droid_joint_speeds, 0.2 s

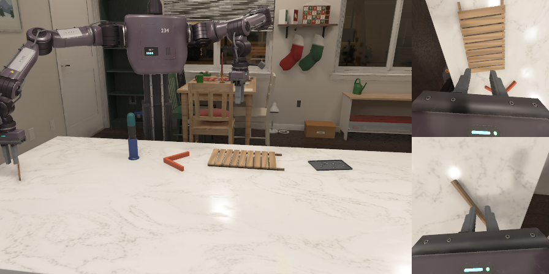R joints 84 67 -125 57 -53 18 -81, 426 -606 818, 0 -1 -100, -21 -98 0, 18. L joints 117 57 -120 107 -79 11 12, 463 294 1021, 0 0 -100, 82 -57 0, 38. Torso joints 780. Base. Camera 1721 -155 1273, -93 23 -30, 24 97 0

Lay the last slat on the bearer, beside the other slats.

[0.15, -0.05, -0.24, 0.19, 0.11, -0.03, -1.22, 0.84, 0.00, 0.00, 0.00, 0.00, 0.00, 0.00, 0.00, 0.66, 0.000, 0.000, 0.000, 0.00]
